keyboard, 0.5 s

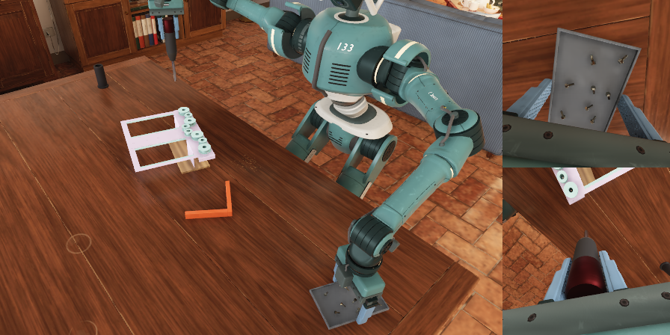R -272 479 1293, 0 100 0, -98 0 -19, 38. L 235 748 459, -1 100 0, 31 1 -95, 96. Base. Camera 1554, 1 64 77, 100 -2 0

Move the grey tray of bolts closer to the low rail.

R> x10 L> x6 B 0 -39 0.0
